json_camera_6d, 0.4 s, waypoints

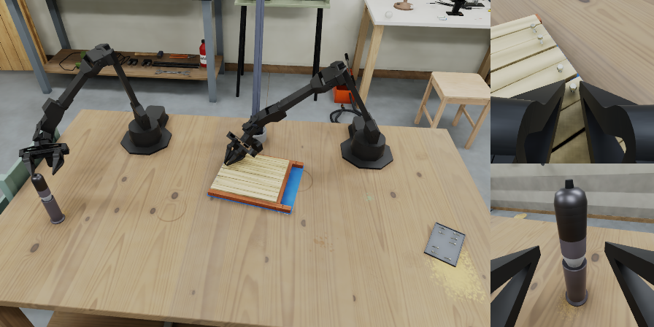R -664 34 1227, 24 81 -53, -97 17 -19, 60. L -68 -4 1455, -60 80 6, -63 -52 57, 13. Camera 1005, 0 -75 -66
{"right": {"position": [-0.664, 0.034, 1.227], "rotation": [0.063, -0.557, -0.828, -0.968, 0.167, -0.186], "gripper": 0.060}, "left": {"position": [-0.068, -0.004, 1.455], "rotation": [-0.487, -0.305, -0.818, -0.635, -0.520, 0.571], "gripper": 0.013}}

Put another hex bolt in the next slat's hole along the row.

{"right": {"position": [-0.664, 0.034, 1.227], "rotation": [0.060, -0.555, -0.830, -0.966, 0.176, -0.188], "gripper": 0.060}, "left": {"position": [-0.063, -0.012, 1.453], "rotation": [-0.485, -0.302, -0.821, -0.637, -0.522, 0.567], "gripper": 0.017}}
